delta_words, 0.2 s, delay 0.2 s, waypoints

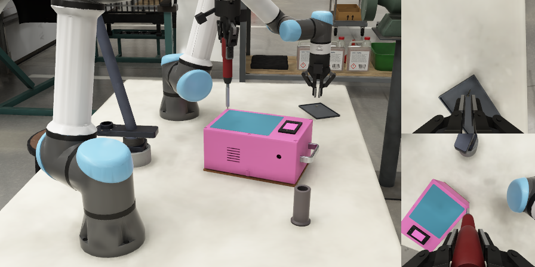R 73 369 1554, 0 100 0, -28 0 96, 37. L 435 625 1933, 1 100 0, 96 0 -29, 9. Camera 690, -1 38 93, 100 2 0

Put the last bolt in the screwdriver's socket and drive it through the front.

R up 2 close 9 L right 4 cw 17 open 1
